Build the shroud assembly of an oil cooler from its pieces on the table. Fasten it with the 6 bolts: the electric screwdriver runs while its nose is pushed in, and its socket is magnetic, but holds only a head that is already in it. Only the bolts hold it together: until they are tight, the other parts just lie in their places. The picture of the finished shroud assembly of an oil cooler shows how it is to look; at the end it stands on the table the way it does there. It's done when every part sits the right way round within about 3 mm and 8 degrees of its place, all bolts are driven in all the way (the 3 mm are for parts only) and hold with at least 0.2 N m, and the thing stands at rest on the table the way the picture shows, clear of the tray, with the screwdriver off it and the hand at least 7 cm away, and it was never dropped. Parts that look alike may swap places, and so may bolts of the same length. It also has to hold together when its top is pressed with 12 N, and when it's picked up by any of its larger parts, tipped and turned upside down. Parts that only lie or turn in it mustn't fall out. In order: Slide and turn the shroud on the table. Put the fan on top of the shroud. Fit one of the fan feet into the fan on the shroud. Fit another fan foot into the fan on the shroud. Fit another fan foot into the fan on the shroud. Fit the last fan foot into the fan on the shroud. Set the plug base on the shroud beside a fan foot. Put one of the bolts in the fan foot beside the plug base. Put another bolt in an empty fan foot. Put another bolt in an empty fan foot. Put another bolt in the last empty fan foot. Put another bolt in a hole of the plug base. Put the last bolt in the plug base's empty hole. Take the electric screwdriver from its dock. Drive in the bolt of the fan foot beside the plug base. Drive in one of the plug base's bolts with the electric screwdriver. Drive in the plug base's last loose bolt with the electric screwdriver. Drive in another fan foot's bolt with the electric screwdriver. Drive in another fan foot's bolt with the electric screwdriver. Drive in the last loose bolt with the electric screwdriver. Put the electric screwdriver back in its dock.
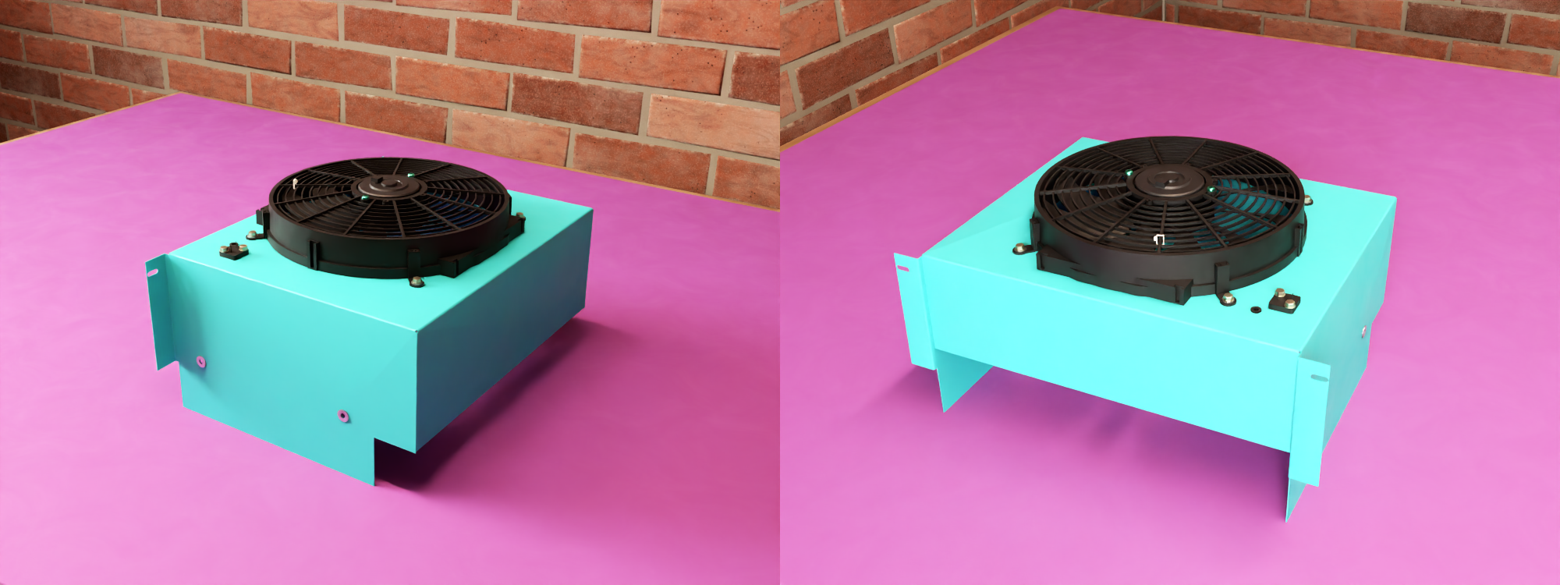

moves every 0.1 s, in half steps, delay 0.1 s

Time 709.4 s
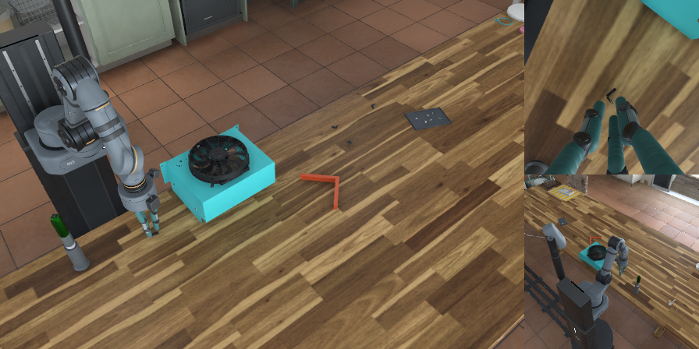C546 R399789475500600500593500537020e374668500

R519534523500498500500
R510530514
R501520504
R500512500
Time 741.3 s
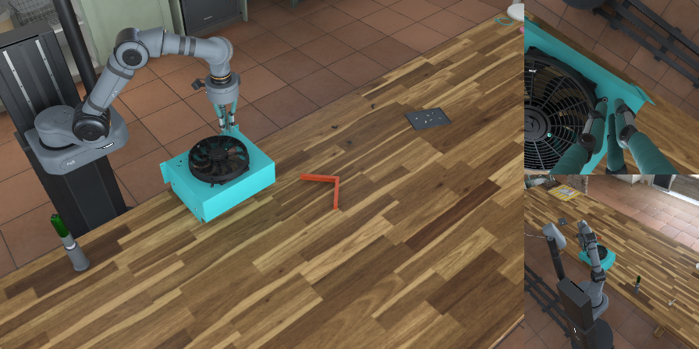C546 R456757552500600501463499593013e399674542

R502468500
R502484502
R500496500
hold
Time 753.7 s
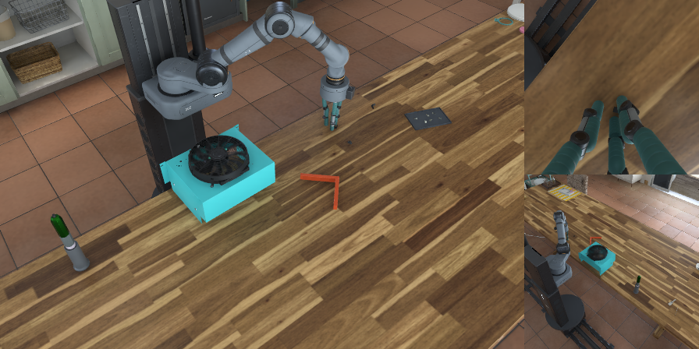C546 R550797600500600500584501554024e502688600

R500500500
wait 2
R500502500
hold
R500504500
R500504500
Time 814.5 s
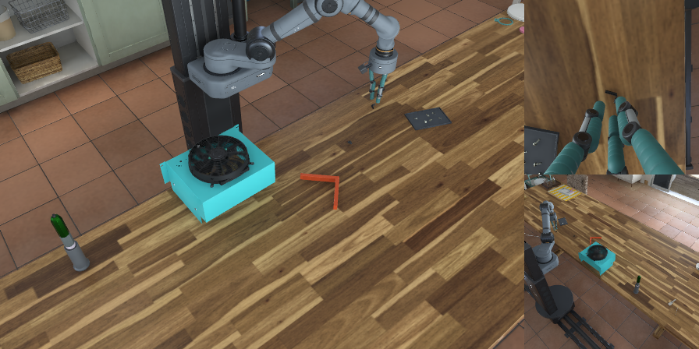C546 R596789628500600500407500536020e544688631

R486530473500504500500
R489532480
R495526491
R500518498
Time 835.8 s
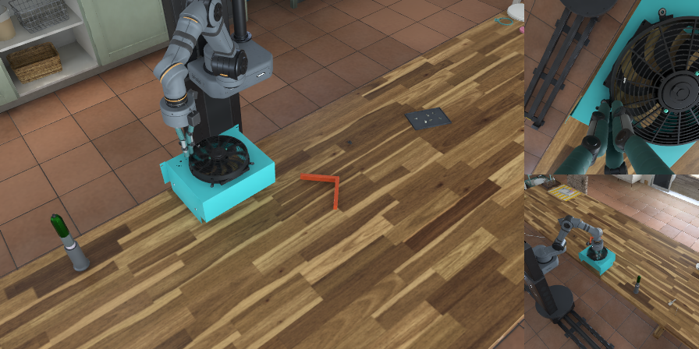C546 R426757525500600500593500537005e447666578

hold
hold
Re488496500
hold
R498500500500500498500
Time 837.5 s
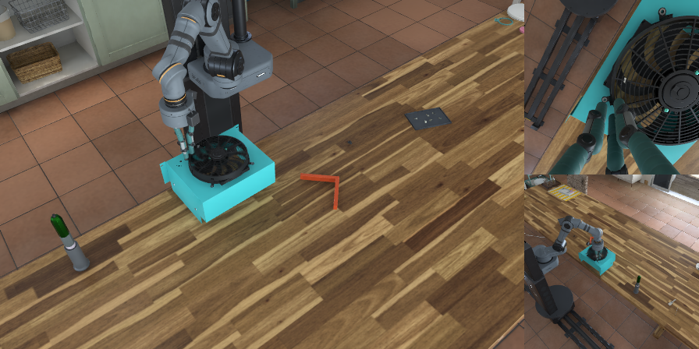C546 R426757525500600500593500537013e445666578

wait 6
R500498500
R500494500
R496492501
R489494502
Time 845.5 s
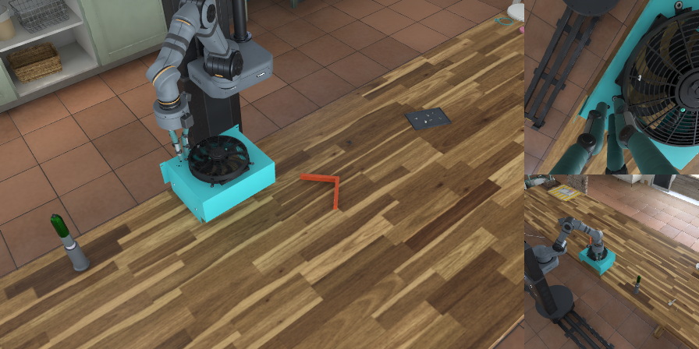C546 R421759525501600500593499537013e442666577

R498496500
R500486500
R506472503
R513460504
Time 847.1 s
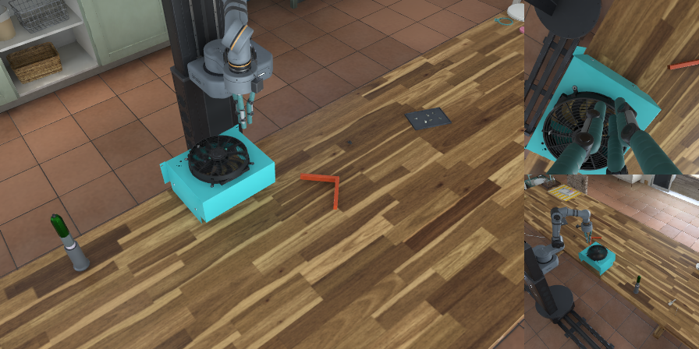C546 R475742543500600499593500537017e468660600

R596500532500500500500
R598500532
R598498532
R598496534500500498503
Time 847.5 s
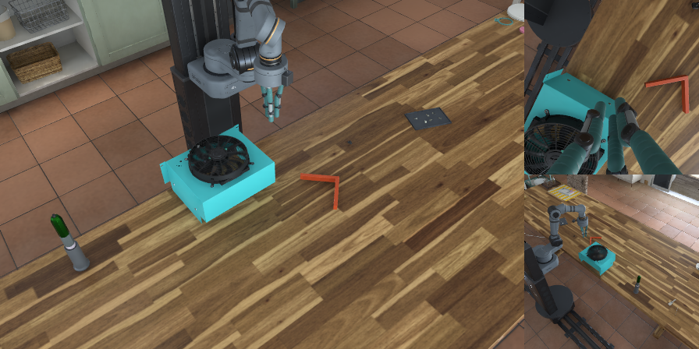C546 R497742550499600499593501537017e477660605

R598498534
R598500532
R599502528
R599502528
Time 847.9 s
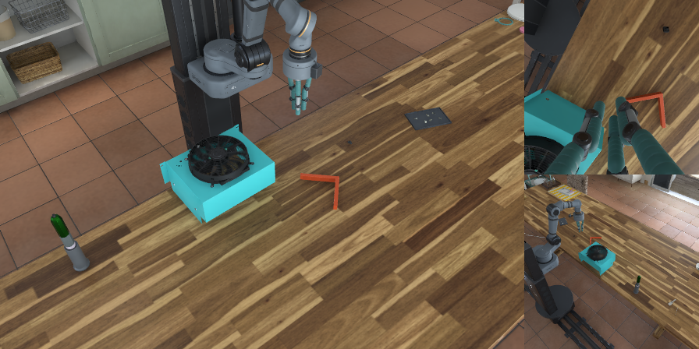C546 R518741557499600499593501537020e486660607

R599502528
R599504528
R597516528
R589532527
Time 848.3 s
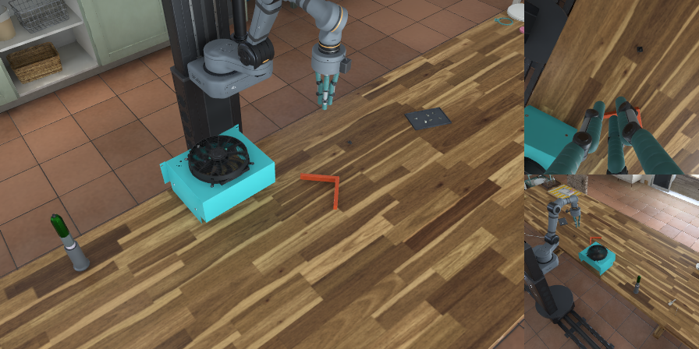C546 R540742563499600499593501537020e498663606

R575558524
R559578522
R550588518
R546588516
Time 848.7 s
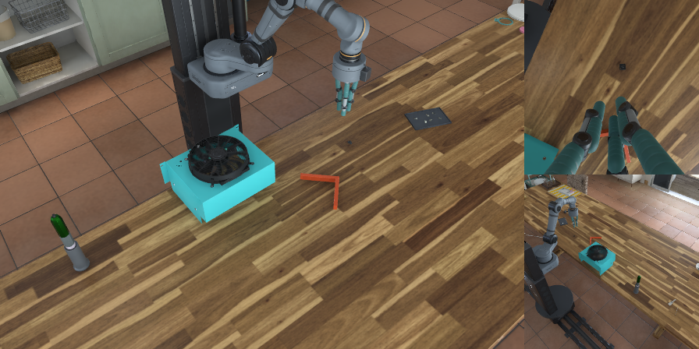C546 R556756569499600500593501537020e510668605

R540582513
R535570510
R523548506
R513528504
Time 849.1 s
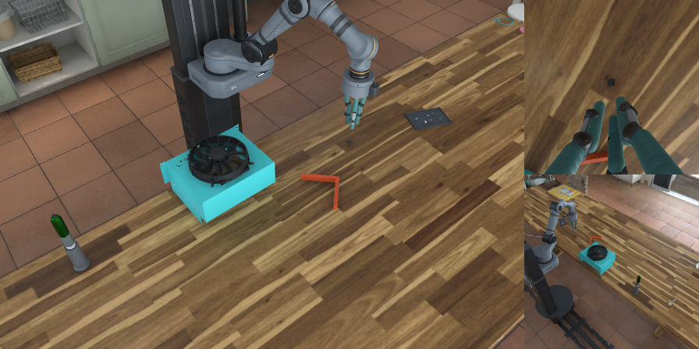C546 R564773572499600500593501537020e520674604

R504512501
R500504498500500500500
hold
hold
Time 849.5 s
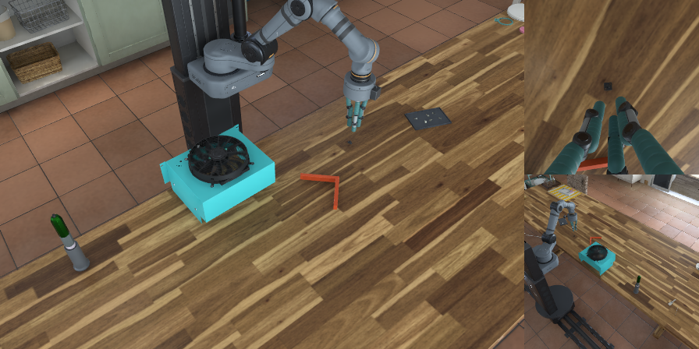C546 R566775572500600499593501537020e523676603

hold
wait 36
R500500500500500500503
R500500500500496500500
R500502502500490500500
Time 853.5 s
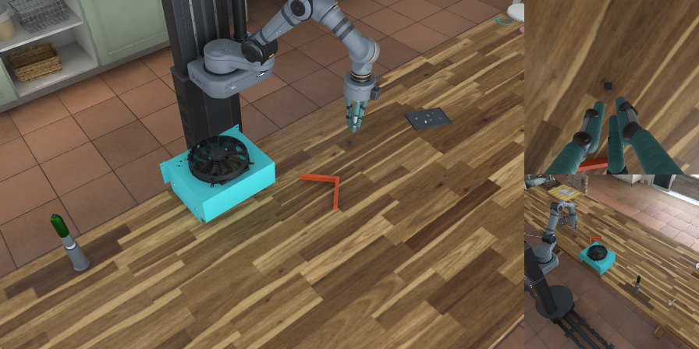C546 R566775572500600499593500537022e523676603

R502504502500480500500
R502508500500468500500
R502510500500456500500
R502512500500448500500
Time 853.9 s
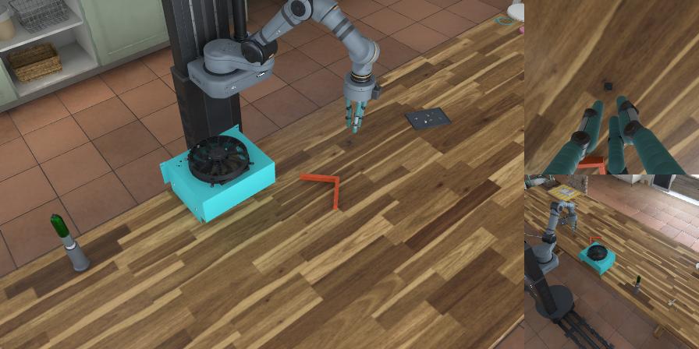C546 R566776572500600499586501551023e523676603

R502512500500444500500
R502512500500444500504
R502512502500444500500
R500512500500444500500
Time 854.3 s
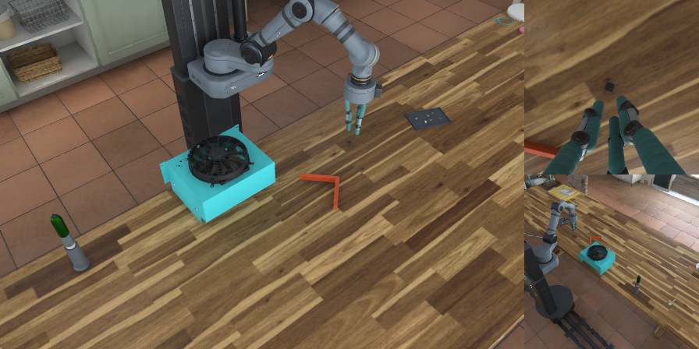C546 R566779572500600499559501581024e523677601

R500512502500444500500
R500514502502444500500
R502514502502442500500
R502514500500442500503
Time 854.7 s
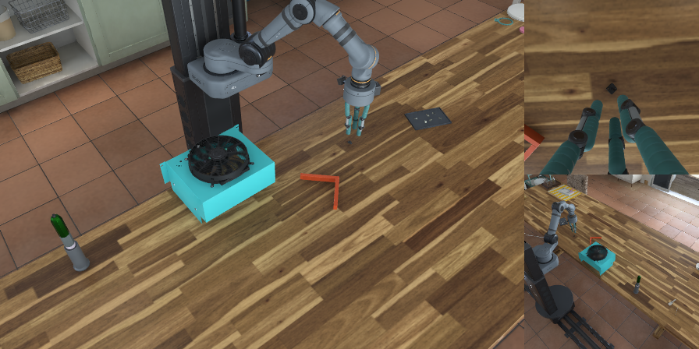C546 R566782573500600499519501598027e524678600

R502512500500444500500
R502512500500444498500
R504512501500444498500
R502512500500444500500
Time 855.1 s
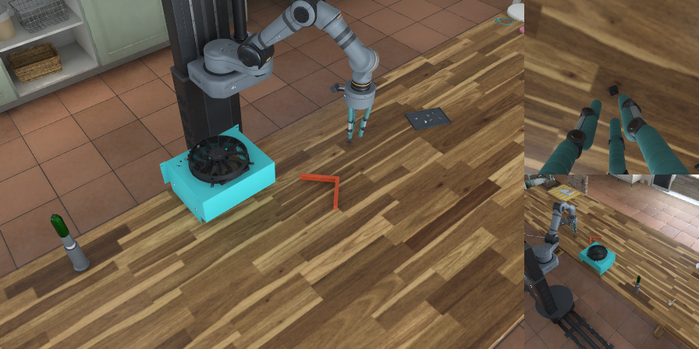C546 R567785573500600500475501597030e524679598

R502512500500448500500
R500510500500454500500
R500508500500466500500
R502506500500478500500
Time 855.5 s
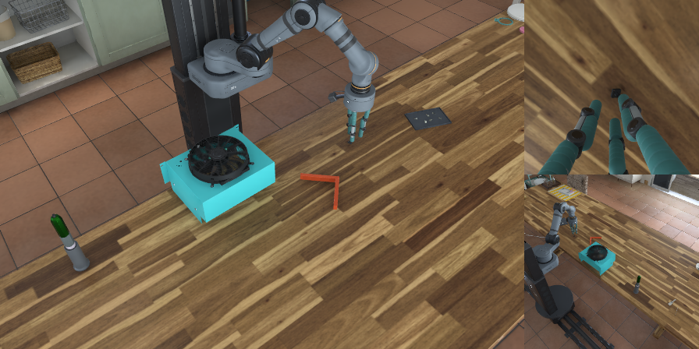C546 R567787573500600500440500580030e525680597

R502502500500488500500
R500500500
hold
hold
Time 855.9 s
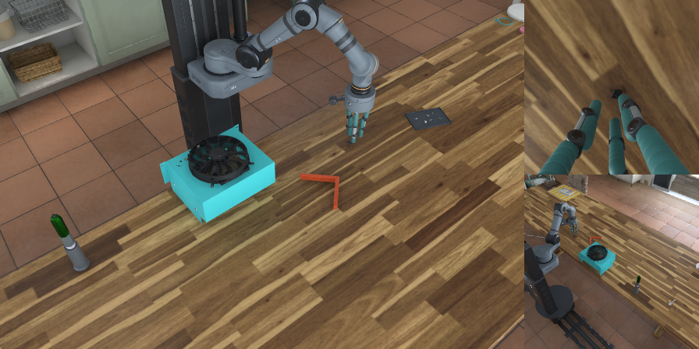C546 R567788573500600500431500572030e525680597

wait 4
R498504500500502500500
R490514500500508500500
R482526501500512500500
R482534499500512500500
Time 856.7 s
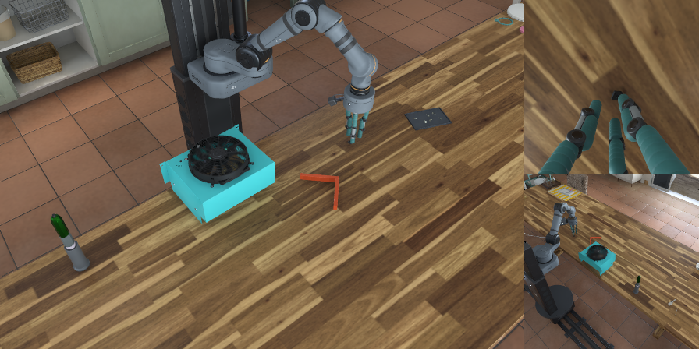C546 R566789573500600500433500574030e525681596

R488534498500510500500
R496526499
R500516502
R500508500
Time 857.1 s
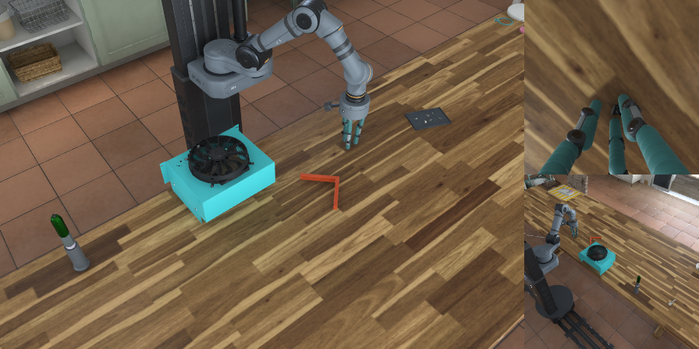C546 R563796573500600500439500579030e526682595

R500502500
hold
R500498500500500500482
hold
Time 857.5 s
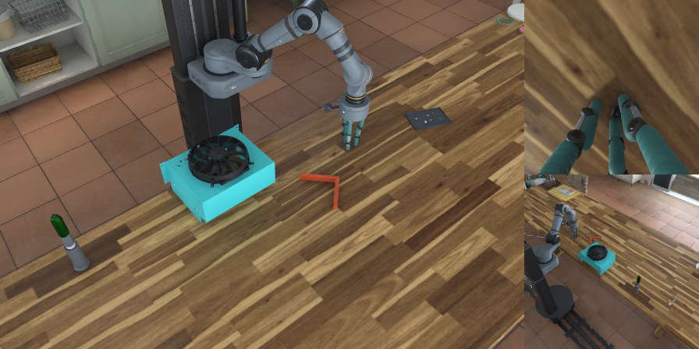C546 R563797573500600500439500579030e526683595

R500500500
hold
hold
hold
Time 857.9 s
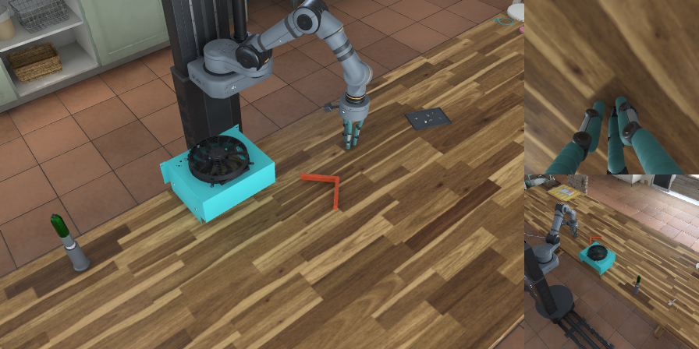C546 R563797573500600500439500579020e526683595

hold
R500500500500500500490
hold
hold
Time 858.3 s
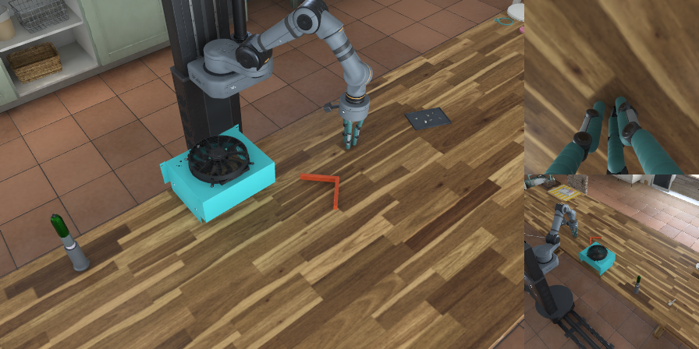C546 R563797573500600500439500579020e526683595

hold
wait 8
R500496500
R500488500
R500480500498500502500
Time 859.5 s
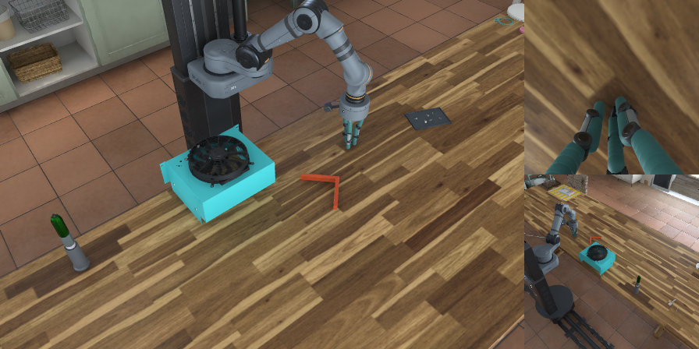C546 R563796573500600500439500579019e526683595

R500476500487500506500
R499480504476500512500
R499490504463502518500
R500498502452502523500
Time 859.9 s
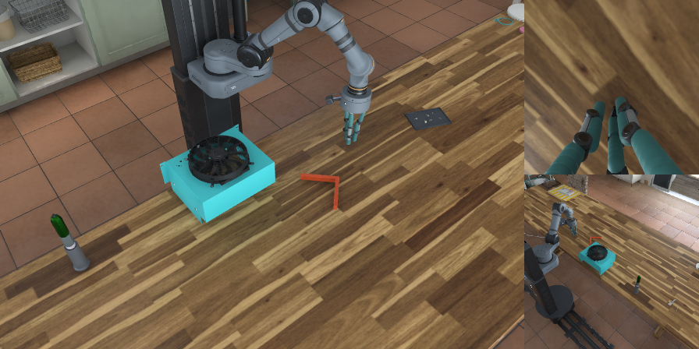C546 R563792573495599488439507579019e527680600

R501500504447500524500
R503498505446500522500
R503498505446500522500
R505498505446500522500
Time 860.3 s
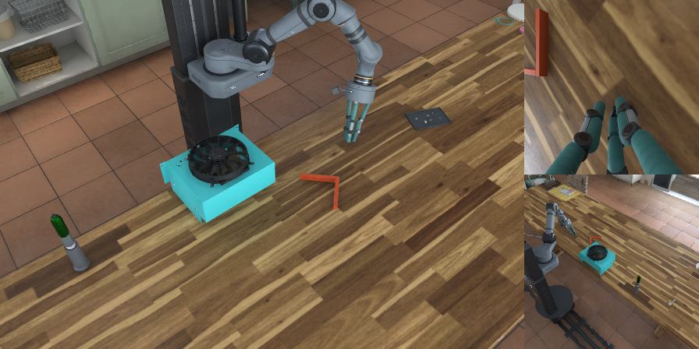C546 R563792574479586453437525573019e538684616

R505496505446500522500
R505496507446500522500
R505498507446498522500
R503500507448498522500
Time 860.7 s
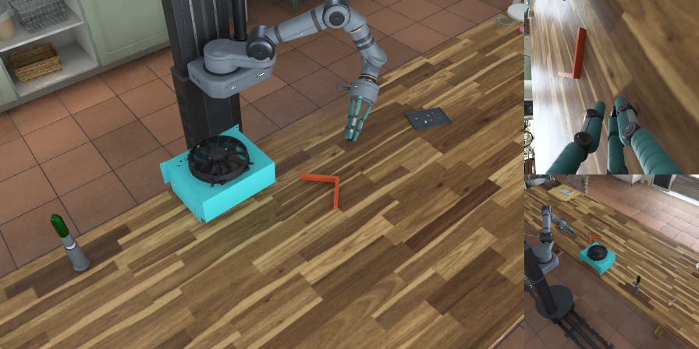C546 R564791575467557425432540561019e551700631

R503502507454498519500
R501508506465500515500
R501516504481500507500
R500518502
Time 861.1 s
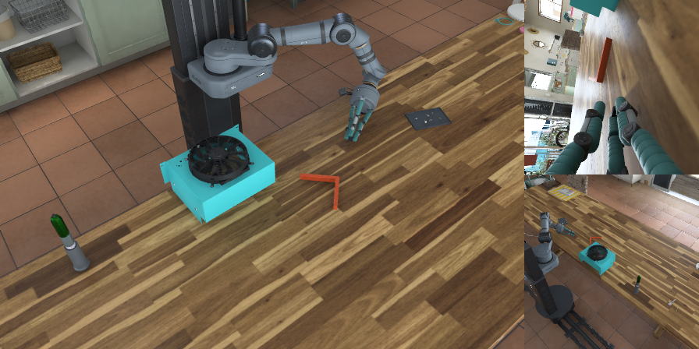C546 R565792576461529412426548548019e559721640

R500514502
R500508500
hold
hold
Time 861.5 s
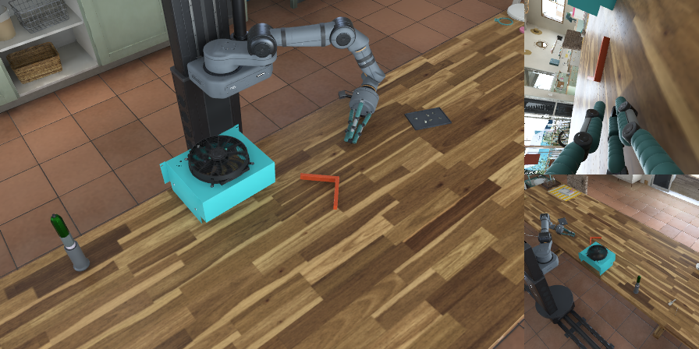C546 R565794576462529412426548547019e559725641

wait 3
R500504502
R500506502
R500498500498500500500
hold
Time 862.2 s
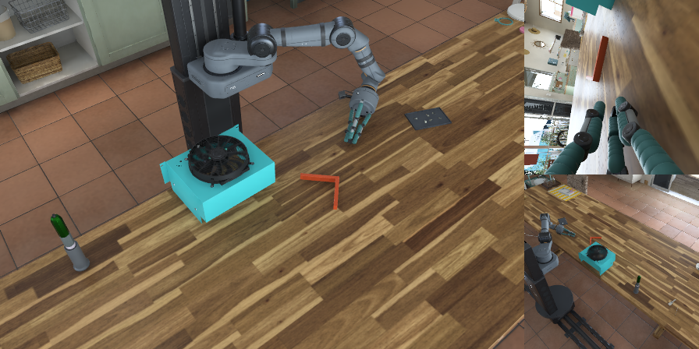C546 R565795576462530412426548548019e559725640

R500500502
R500500502500500502500
hold
hold
